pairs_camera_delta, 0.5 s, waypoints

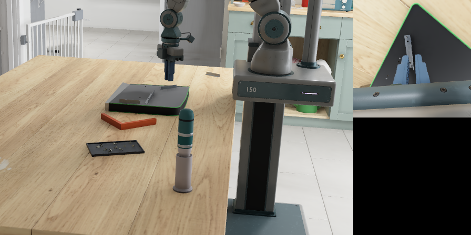R -29 -152 2226, -4 95 29, 58 27 -77, 10. Base. Camera 581, 4 -96 -29

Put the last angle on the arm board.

position x=+31 y=-40 z=+36 rotation rx=-3.4 ry=+10.8 rz=+2.7 grip=+30 | base forward=+0 left=+0 turn_left=+0.0
